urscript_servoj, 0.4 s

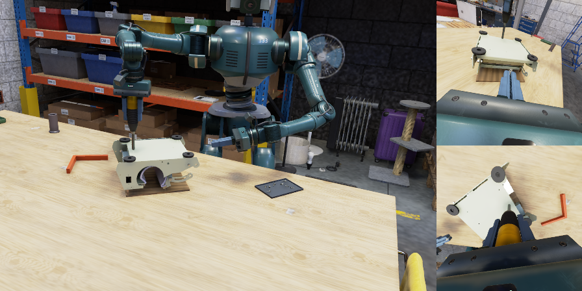R joints 103 54 -108 75 -81 85 19, 531 -394 240, 0 -1 -100, -1 -100 1, 35. L joints 42 19 -65 81 -63 33 -76, 463 -119 136, 8 -97 -22, -100 -8 1, 2. Torso joints 415. Base. Camera 1680 -133 579, -94 2 -35, 0 100 6
servoj([1.8018, 0.9502, -1.8870, 1.3046, -1.4156, 1.4826, 0.3335]) # right
rq_move(175) # right
servoj([0.7298, 0.3288, -1.1422, 1.4066, -1.1082, 0.5812, -1.3233]) # left
rq_move(251) # left
set_torso([0.415])
set_base([0.000, 0.000, 0.0000])

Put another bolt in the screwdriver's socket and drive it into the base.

servoj([1.7898, 0.9493, -1.8876, 1.3009, -1.4095, 1.4694, 0.3303]) # right
rq_move(255) # right
servoj([0.7312, 0.3281, -1.1424, 1.4040, -1.1085, 0.5828, -1.3227]) # left
rq_move(254) # left
set_base([0.000, 0.000, -0.0002])
